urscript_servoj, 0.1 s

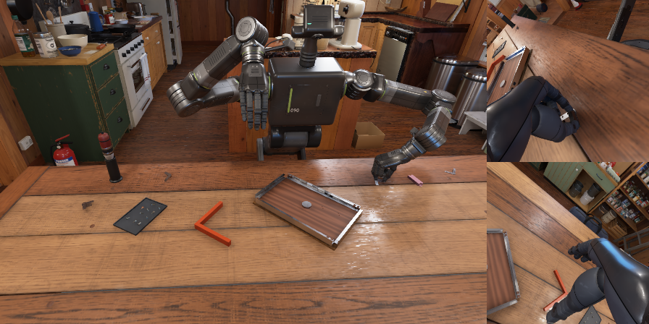R joints 105 48 -46 112 -103 115 -126, 462 -229 338, 0 0 -100, 100 0 0, 96, tips 15 -12 123, 21 106 124, 4 106 125, -13 107 122, -28 104 102. L joints 57 75 -57 118 113 -74 -74, 337 262 17, 0 -1 -100, 30 95 -1, 6, tips 15 -32 125, 15 -61 126, 6 -44 74, -10 -40 66, -21 -39 60. Torso joints 181. Base. Camera 1191 -312 658, -84 5 -54, 5 100 0
servoj([1.8285, 0.8303, -0.8070, 1.9584, -1.8054, 2.0039, -2.2072]) # right
rq_move(0) # right
set_thumb([0.015, -0.012, 0.123]) # right
set_index([0.021, 0.106, 0.124]) # right
set_middle([0.004, 0.106, 0.125]) # right
set_ring([-0.013, 0.107, 0.122]) # right
set_little([-0.028, 0.104, 0.102]) # right
servoj([0.9972, 1.3152, -1.0019, 2.0564, 1.9679, -1.2946, -1.2862]) # left
rq_move(239) # left
set_thumb([0.015, -0.032, 0.125]) # left
set_index([0.015, -0.061, 0.126]) # left
set_middle([0.006, -0.044, 0.074]) # left
set_ring([-0.010, -0.040, 0.066]) # left
set_little([-0.021, -0.039, 0.060]) # left
set_torso([0.181])
set_base([0.000, 0.000, 0.0000])

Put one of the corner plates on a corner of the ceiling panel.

servoj([1.0089, 1.3189, -0.9929, 2.0636, 1.9772, -1.3070, -1.2744]) # left
rq_move(255) # left
set_thumb([0.016, -0.038, 0.122]) # left
set_index([0.017, -0.055, 0.123]) # left
set_middle([0.006, -0.044, 0.071]) # left
set_ring([-0.010, -0.040, 0.063]) # left
set_little([-0.021, -0.039, 0.058]) # left
